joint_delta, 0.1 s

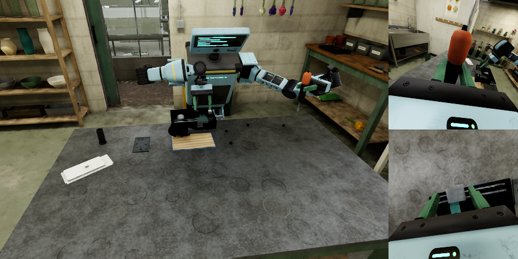R joints 136 36 -84 119 -97 93 81, 495 -121 1029, 44 2 -90, 3 -100 0, 70. L joints 101 45 -25 62 -51 77 -56, 647 328 1185, 34 -94 0, -94 -34 0, 29. Torso joints 358. Base. Camera 1584 -285 1593, -84 9 -54, 11 99 0

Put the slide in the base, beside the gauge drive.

R500505501505501500501500 L499502500509500496505471 B498496500
